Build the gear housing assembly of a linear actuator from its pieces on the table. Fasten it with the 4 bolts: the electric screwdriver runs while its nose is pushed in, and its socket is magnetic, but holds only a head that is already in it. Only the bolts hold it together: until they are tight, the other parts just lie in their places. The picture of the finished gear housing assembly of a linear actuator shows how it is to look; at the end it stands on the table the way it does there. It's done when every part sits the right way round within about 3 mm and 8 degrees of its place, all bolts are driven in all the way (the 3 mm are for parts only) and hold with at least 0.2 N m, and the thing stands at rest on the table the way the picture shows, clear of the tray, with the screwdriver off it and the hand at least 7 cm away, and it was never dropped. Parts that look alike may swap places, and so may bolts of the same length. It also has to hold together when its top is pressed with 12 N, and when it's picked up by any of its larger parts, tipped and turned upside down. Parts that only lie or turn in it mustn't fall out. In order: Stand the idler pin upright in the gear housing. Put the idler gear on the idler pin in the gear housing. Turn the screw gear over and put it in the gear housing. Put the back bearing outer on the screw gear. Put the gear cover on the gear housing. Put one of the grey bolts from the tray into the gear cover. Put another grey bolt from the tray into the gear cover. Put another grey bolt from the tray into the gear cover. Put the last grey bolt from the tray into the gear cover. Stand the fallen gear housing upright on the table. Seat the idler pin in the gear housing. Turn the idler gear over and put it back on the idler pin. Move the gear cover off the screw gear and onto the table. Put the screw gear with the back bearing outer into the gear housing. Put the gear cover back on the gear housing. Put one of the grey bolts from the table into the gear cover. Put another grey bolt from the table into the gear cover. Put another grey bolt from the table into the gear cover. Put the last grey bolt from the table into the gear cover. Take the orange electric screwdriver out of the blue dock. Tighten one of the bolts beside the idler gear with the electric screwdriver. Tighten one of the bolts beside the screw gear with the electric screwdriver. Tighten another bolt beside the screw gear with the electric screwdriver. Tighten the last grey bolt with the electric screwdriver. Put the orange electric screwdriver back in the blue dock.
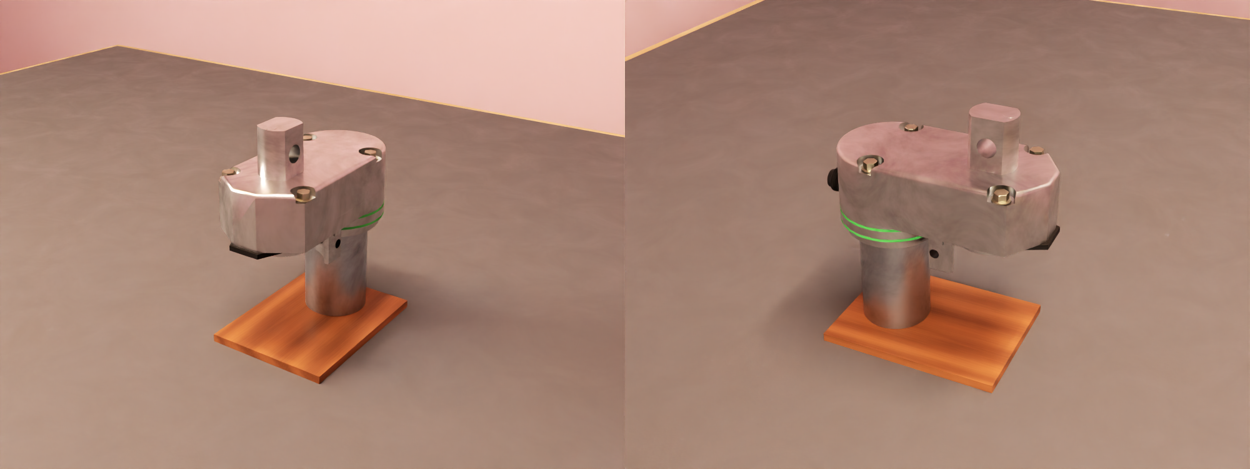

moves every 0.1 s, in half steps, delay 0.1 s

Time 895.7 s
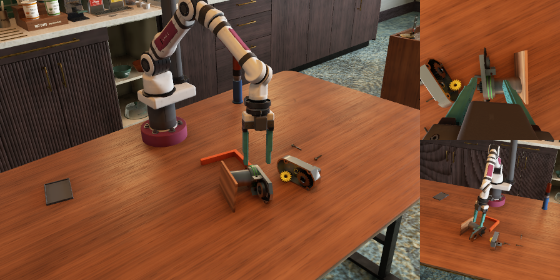C529 R526658494496598482401493484053

R507510496499484506500
R503506498499490503500
R502502499
hold
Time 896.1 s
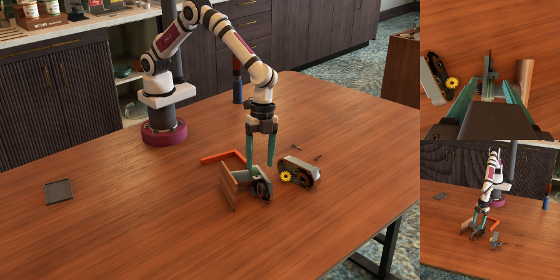C529 R528660493494598481405488471053

hold
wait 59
R499504498
R498512497
R497518495
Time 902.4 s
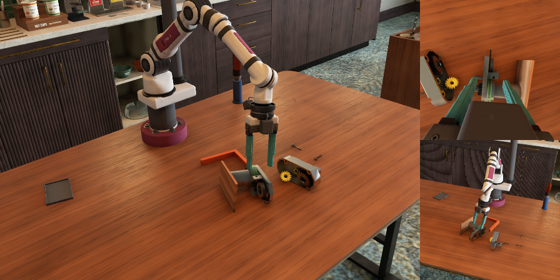C529 R528660493494598481405488471053

R497524495
R497526495
R499526494498500501500
R499528494
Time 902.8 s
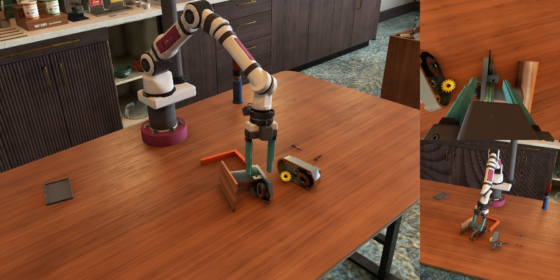C529 R527665492494598481405488471053

R499528494
R499524494499500498500
R497518495
R498510497
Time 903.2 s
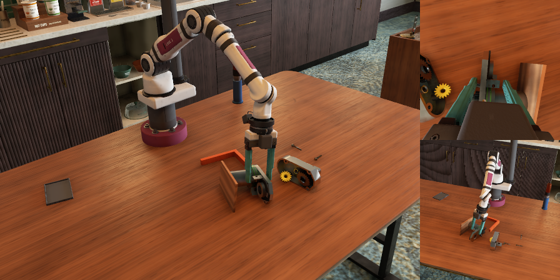C529 R527670491493598480405488471053

hold
hold
R500502500500500500460
R500502500500500500460
R500500500500500500460
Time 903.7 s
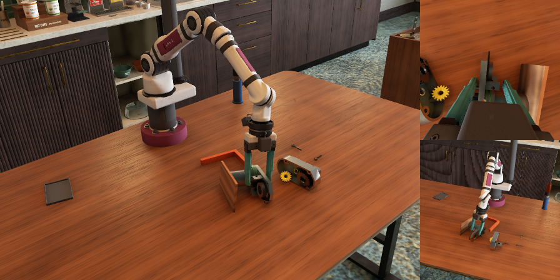C529 R526672491494598480405488471053

hold
R500500500500500500462
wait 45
R498498501
R497496499502500496500
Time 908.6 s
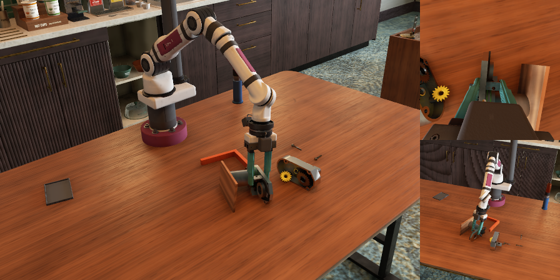C529 R527672491494598480405488471036

R494490499504500491500
R492486498505500485500
R489484497505500482500
R487472499506502480500
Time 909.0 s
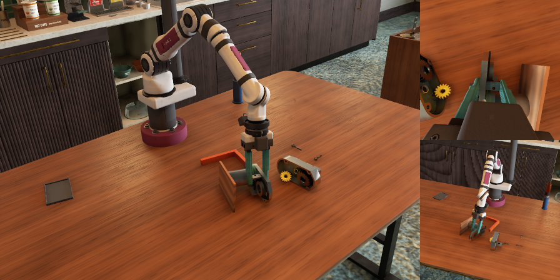C529 R526670490501598482404496471036

R486470497506502480500
R486472497507502481500
R486474497508500483500
R485474498507500481500
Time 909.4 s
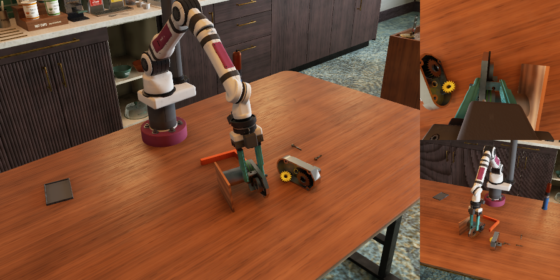C529 R523666490516598486405512471036

R486476497507500481500
R485478495508500483500
R485480495508502483500
R485480495507502484500
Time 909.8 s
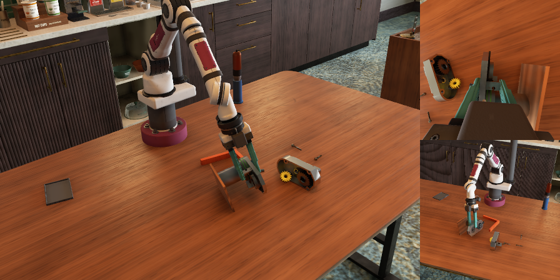C529 R521664489529595490408526472036

R488482496506500487500
R491484496505500490500
R493486497502500492500
R494486499501500494500
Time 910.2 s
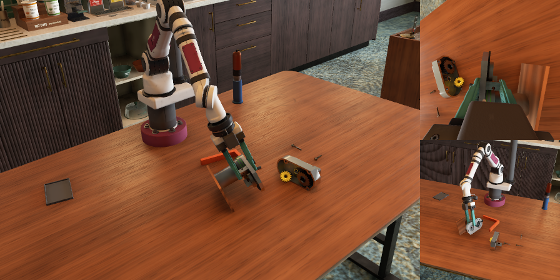C529 R518662488539592494411537473036

hold
R497490499502500499500
hold
hold
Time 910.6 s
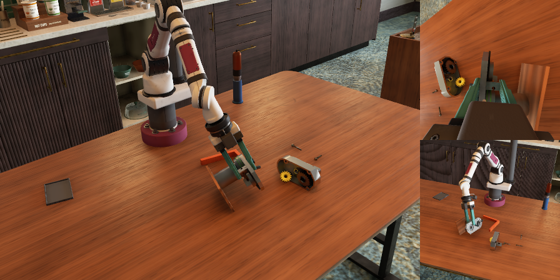C529 R518661488542590494412539474036

hold
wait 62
R496490500502500496500
R493488500505500492500
R487486499506500487500
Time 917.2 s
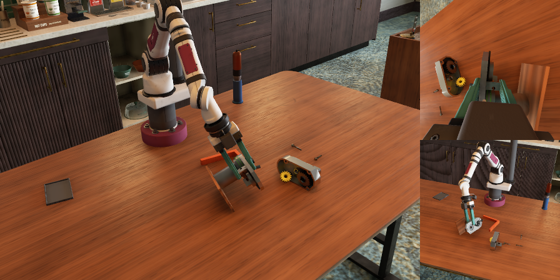C529 R517661488544590495413541474036

R483484496508500483500
R480482494511500479500
R481492493511500476500
R478484490511500476500
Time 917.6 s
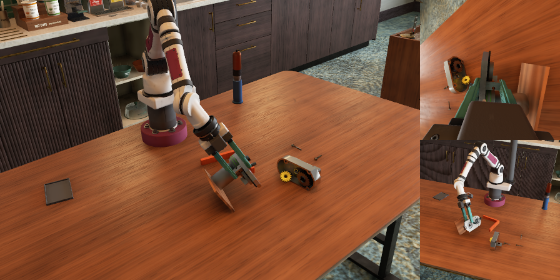C529 R514659486556583499420554476036

R474484493510500475500
R476492492510500475500
R474488493511500476500
R472488494510502478500
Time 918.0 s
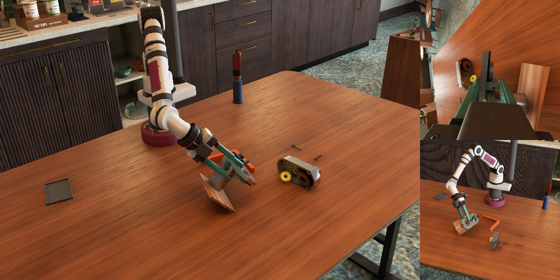C529 R510657484571571505432570480036

R472490494508502476500
R474492493510500475500
R477492493510500475500
R477494493510500475500
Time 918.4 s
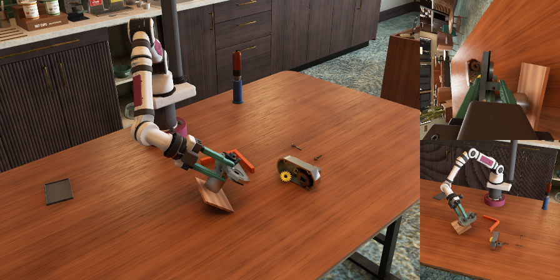C529 R504657483583556508446582484036

R477496493512500474500
R475498494512500474500
R475498494510502475500
R477498493511502476500
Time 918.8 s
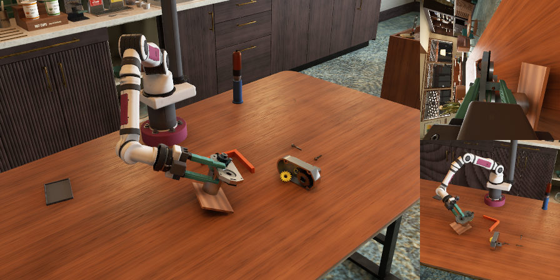C529 R500657481590541511460591488036

R480500494510500478500
R480500494509500480500
R482500495507500481500
R486500497508500483500
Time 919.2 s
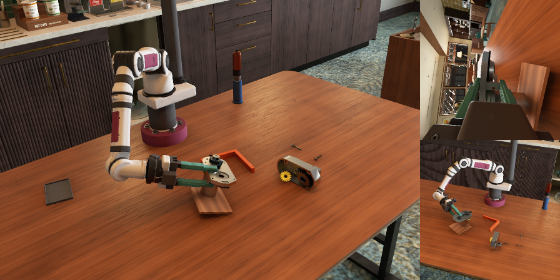C529 R495658480596524513477597493036

R489500497507500484500
R491500496506502487500
R491500496506502487500
R492498498504500488500
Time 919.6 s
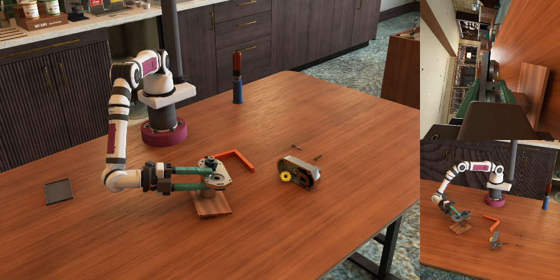C529 R492660479598514513486599496036

R493498497505500490500
R495498496504500491500
R495496496504500491500
R495496496504502491500
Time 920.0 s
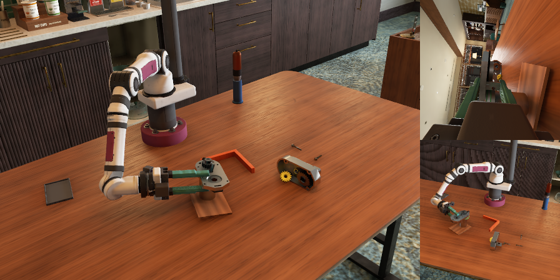C529 R491660479599508514493600498036

R496496498
R496496498503502493500
R496496498503500493500
R497496499503500493500
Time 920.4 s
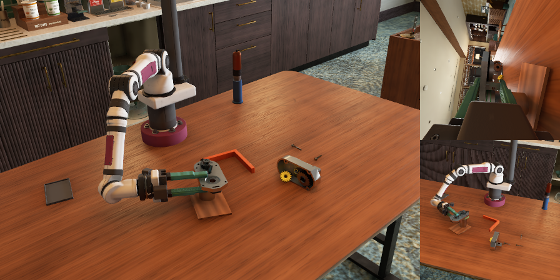C529 R490661478599505514495600499036

hold
R498494501504500495500
R500496500
R500496500504500495500
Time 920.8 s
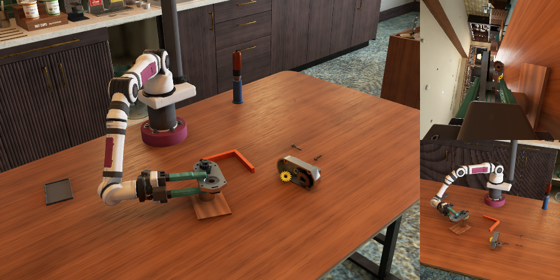C529 R489661478599503514497600499036

R500496500
hold
R501494502502500496500
hold
hold
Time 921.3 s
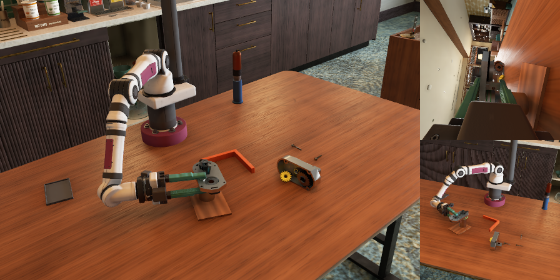C529 R489661478599501514499600500036

hold
hold
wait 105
R500496500
hold
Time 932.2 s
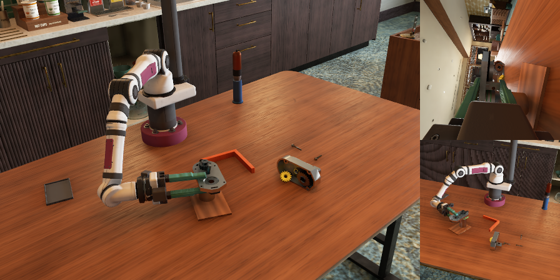C529 R489661478599501514499600500036

R501498502
hold
R501498502
R501504502501500497516
hold
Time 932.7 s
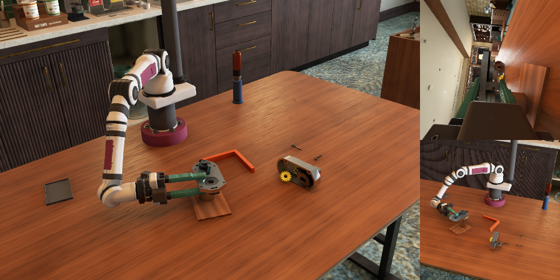C529 R489661478599501514499600500036

hold
hold
R501502502
hold
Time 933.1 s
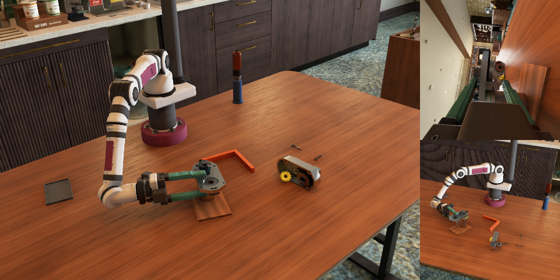C529 R489662478599500513500600501052

hold
R494502499
R486500500
R475500497
R465500496
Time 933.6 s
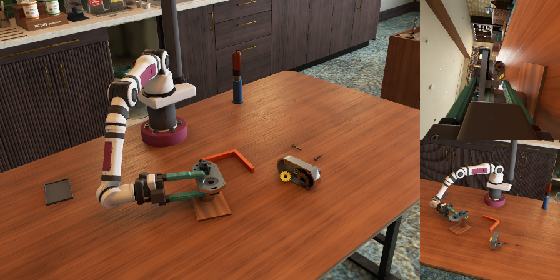C529 R487662478599500513500600501052

R459500495
R459498495
R469500496
R481500496
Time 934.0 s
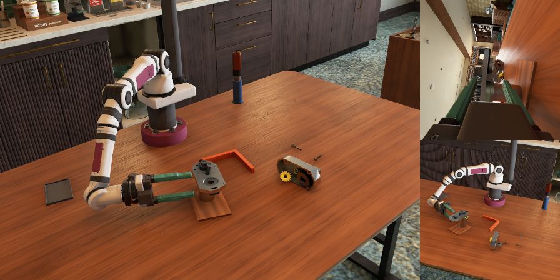C529 R479662477599500513500600501052

R491500496
hold
hold
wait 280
R498494501
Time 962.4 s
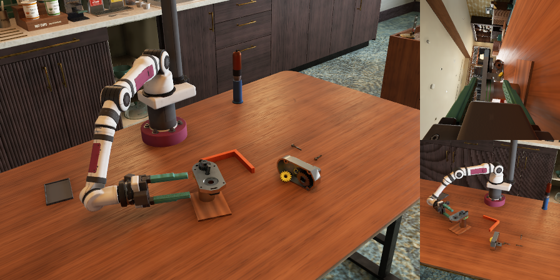C529 R477662476599499514500600501052

R497484499
R493468497501500502474
R489450497
R488444500499500503500
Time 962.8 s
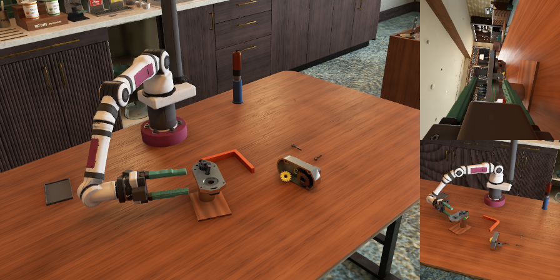C529 R477658476599500513500600501052

R494448501498500508500
R502462503497498514500
R509476504497498521500
R515488505495498529500
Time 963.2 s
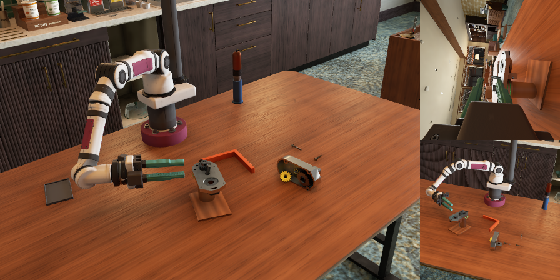C529 R476648477599508513492600499026

R519496507492500540500
R520498509489500550500
R522498510487498555500
R521498508488498557500
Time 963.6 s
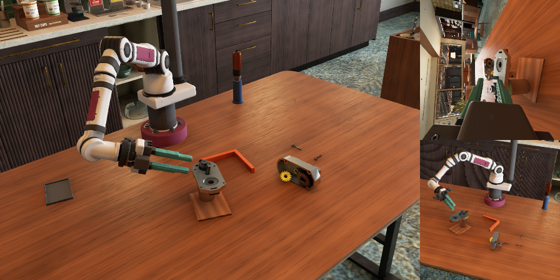C529 R480646478592538512462592494026

R521496508487498558500
R519494507486498556500
R517494508485498555500
R517492508483498556500
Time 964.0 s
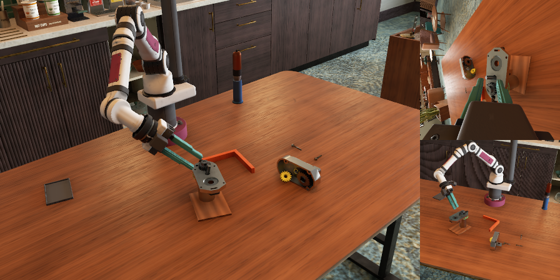C529 R484645480572569508432573487026

R517490508483498556500
R514488508483500556500
R513488506484500553500
R512488504484500546500
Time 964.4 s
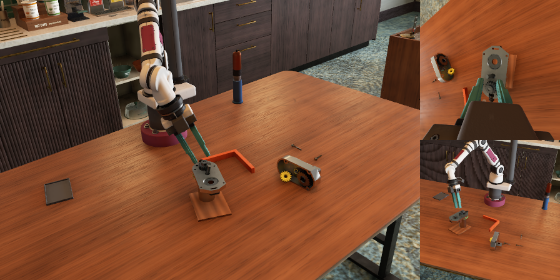C529 R488644482539592499410538479026

R512490504487500539500
R509492504490500530500
R507494503492500521500
R504506502495500515500
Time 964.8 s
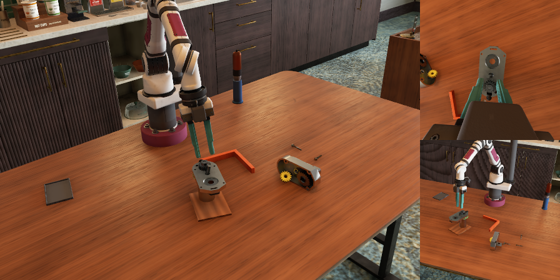C529 R490641483511599490403509477026

R504522500496500509500
R503530501499498506500
R501526502
R501516502
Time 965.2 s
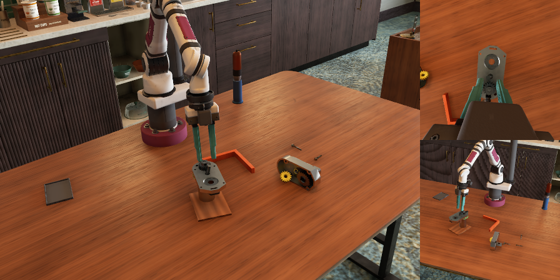C529 R491646483503599487403500476026

hold
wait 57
R500500500500500500512
R499502498
R498504497
